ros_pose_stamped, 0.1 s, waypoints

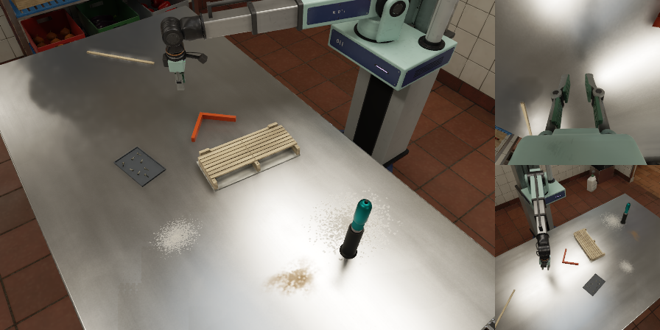R 697 -315 64, -7 -11 -99, 57 81 -13, 27. Base. Camera 1202 821 987, -38 -54 -75, -82 58 0
pose: {position: {x: 0.6973, y: -0.3146, z: 0.0641}, orientation: {x: -0.300, y: -0.952, z: 0.065, w: 0.017}}
gripper: {position: 0.0270}
base: {forward: 0.0000, left: 0.0000, turn_left: 0.000}

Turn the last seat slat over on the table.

pose: {position: {x: 0.6947, y: -0.3822, z: 0.0606}, orientation: {x: -0.310, y: -0.949, z: 0.061, w: 0.015}}
gripper: {position: 0.0300}
base: {forward: 0.0000, left: 0.0006, turn_left: 0.000}
